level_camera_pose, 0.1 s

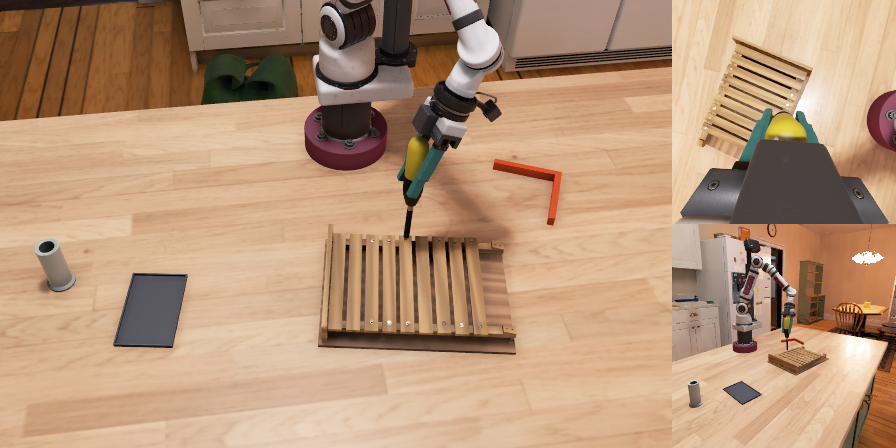R 121 823 849, -37 91 -19, -28 9 96, 34. Camera 995, 0 74 68, 100 0 0
R530706462463591481472509596034

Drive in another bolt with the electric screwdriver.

R530707463462590479472510595024
